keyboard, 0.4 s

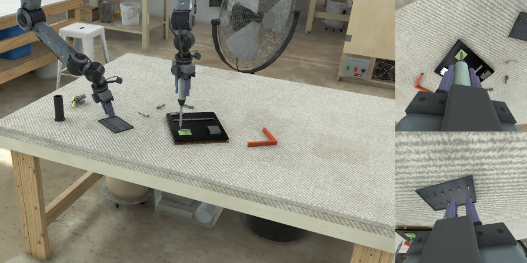R -346 852 1836, 24 96 17, -59 0 81, 24. L -24 680 1702, 0 100 -1, -66 1 75, 35. Base. Camera 1663, 3 45 89, 100 -6 0

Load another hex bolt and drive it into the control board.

R> a1 f23 s1 q2 x15 L> d1 f21 x34
